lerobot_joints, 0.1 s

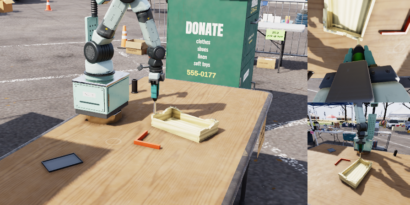R joints 18 28 32 141 -43 20 44, 296 24 172, -1 0 -100, 16 -99 0, 33. Camera 987 -1631 770, -37 87 -34, 92 39 2
{"j1.pos": 17.6, "j2.pos": 27.5, "j3.pos": 31.6, "j4.pos": 141.1, "j5.pos": -43.5, "j6.pos": 20.4, "j7.pos": 43.5, "grip.pos": 35}

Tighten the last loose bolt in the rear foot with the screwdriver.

{"j1.pos": 16.7, "j2.pos": 27.7, "j3.pos": 30.5, "j4.pos": 141.3, "j5.pos": -44.5, "j6.pos": 19.3, "j7.pos": 44.4, "grip.pos": 0}
